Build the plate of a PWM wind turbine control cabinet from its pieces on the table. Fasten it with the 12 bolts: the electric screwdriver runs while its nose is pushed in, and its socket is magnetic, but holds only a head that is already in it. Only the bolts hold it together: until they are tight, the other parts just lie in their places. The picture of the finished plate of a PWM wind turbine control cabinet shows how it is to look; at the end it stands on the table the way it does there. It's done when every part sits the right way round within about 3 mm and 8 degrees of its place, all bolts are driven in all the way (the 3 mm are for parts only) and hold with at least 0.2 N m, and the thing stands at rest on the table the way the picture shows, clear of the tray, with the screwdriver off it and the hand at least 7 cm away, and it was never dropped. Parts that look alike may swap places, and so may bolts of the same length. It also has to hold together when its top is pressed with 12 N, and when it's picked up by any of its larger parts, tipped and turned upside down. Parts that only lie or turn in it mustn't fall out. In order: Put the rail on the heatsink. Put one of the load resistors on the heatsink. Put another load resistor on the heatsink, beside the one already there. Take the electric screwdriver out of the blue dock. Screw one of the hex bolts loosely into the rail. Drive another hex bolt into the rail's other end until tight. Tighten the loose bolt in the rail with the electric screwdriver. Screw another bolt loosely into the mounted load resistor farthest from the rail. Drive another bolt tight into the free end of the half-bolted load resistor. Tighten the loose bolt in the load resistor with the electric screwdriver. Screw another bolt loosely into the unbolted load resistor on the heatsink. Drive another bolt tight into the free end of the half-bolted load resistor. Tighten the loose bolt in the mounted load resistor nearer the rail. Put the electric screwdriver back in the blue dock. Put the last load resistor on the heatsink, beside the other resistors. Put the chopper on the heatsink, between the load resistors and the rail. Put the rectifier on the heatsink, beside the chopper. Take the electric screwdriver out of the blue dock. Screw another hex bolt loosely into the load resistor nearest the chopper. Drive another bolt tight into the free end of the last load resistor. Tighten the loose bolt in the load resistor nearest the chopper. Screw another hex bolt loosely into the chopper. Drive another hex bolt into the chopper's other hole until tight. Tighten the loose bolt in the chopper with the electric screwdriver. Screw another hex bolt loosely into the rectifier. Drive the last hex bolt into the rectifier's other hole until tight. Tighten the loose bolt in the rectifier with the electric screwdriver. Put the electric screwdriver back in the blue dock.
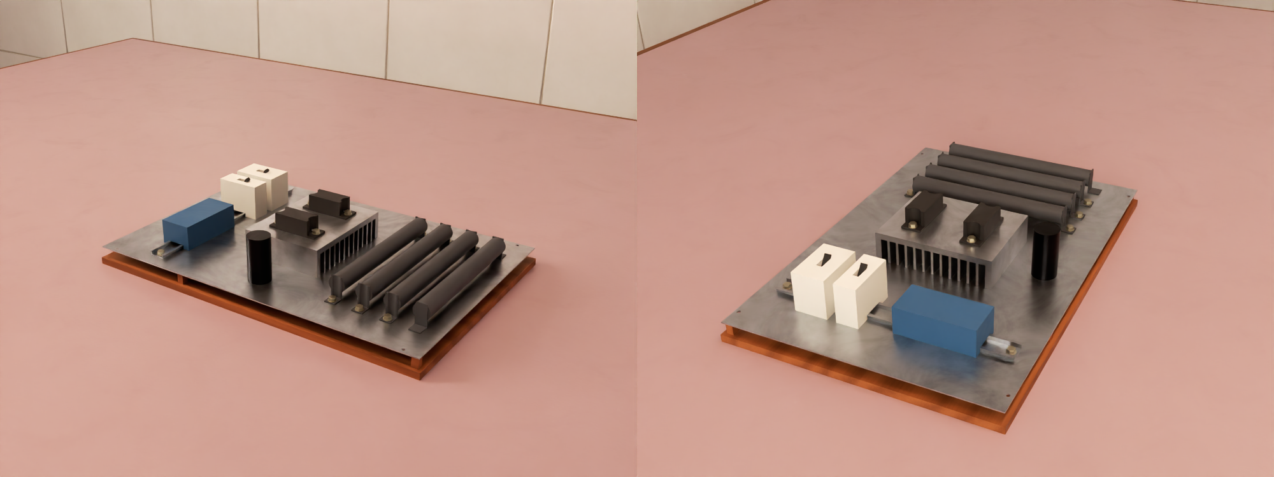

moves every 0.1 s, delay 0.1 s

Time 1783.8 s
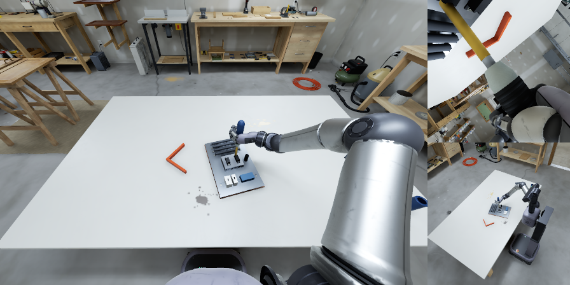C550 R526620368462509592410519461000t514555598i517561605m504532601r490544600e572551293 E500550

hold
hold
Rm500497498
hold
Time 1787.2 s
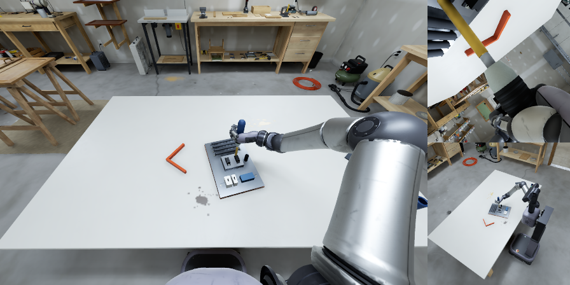C550 R526618367463508592410519462000t514555598i518561605m504533602r490544600e573549291 E500550

R499488501t502511493
R498491501m500497499
R499494499
R499497496499499499500
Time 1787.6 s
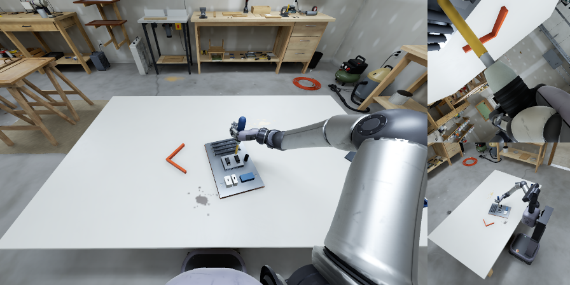C550 R526615368462508592410519462000t514556598i518561605m504532602r490544600e573547290 E500550

R501499492498496497500m501496497
R504500486497493494500m501495496
R507501479496489491500t501511493
R509502473494485489500i499493499m500497499e496485493
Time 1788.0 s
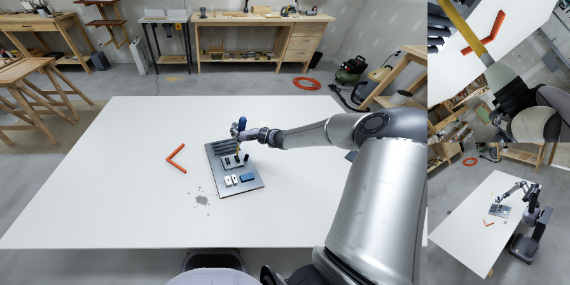C550 R527615366460510591411521458000t515556598i518561605m504531601r490544600e572546289 E500550

R510502468493483488500m500498500
R511502466492482487500m500498499
R512503466492482486500m501496497
R511503469492483487500
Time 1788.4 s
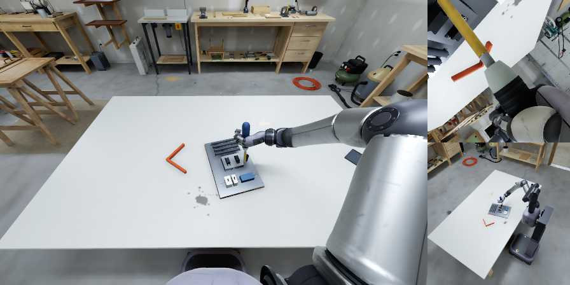C550 R530616357447521582423528443000t514556598i518561605m504532602r490544600e570541287 E500550

R509502474494486489500
R507500480495489492500m500498499
hold
R502499493498496497500
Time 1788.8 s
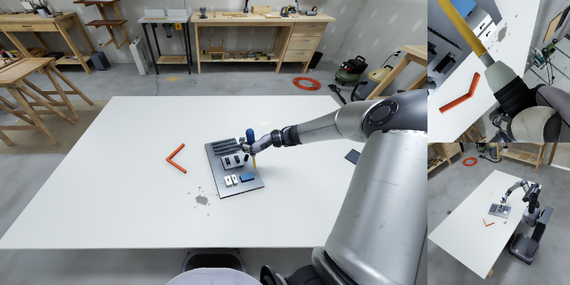C550 R533618348438534571437532429000t514556598i518561605m504531601r490544600e567537286 E500550

hold
Rm500497498
hold
hold
